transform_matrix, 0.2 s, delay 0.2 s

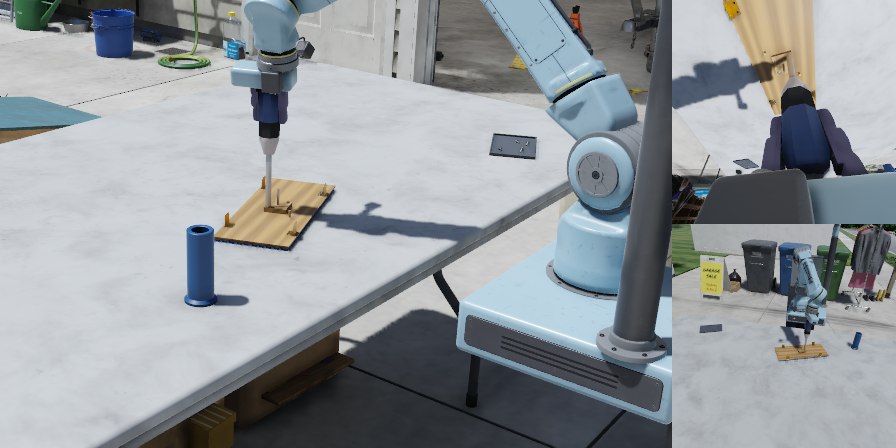R 633 66 184, 7 -16 -98, 93 37 0, 33. Base. Camera -467 1405 680, 55 -75 -37, -80 -60 4
matrix: -0.367 0.928 0.066 0.633 0.914 0.373 -0.162 0.066 -0.175 0.001 -0.985 0.184; gripper: 0.033
base: 0.000 0.000 0.000

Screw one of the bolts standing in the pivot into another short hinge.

matrix: -0.366 0.928 0.069 0.634 0.914 0.373 -0.161 0.067 -0.175 0.004 -0.985 0.179; gripper: 0.000
